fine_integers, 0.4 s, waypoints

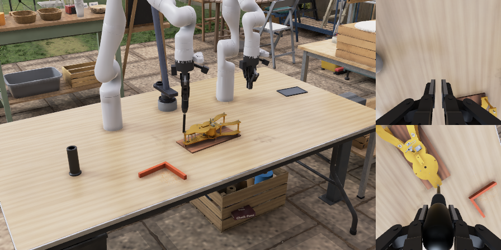R 418 -141 253, 1 1 -100, 87 -50 0, 34. L 300 295 171, 0 0 -100, 98 -17 0, 10. Camera 1775 -952 876, -77 47 -44, 52 85 -1
41789,-14050,25288,-27154,-15694,-198,3354,30026,29490,17127,-24046,-20187,58,999

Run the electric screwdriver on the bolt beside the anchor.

41550,-14148,24500,-27144,-15688,-29,2430,30023,29498,17130,-24047,-20189,57,1000
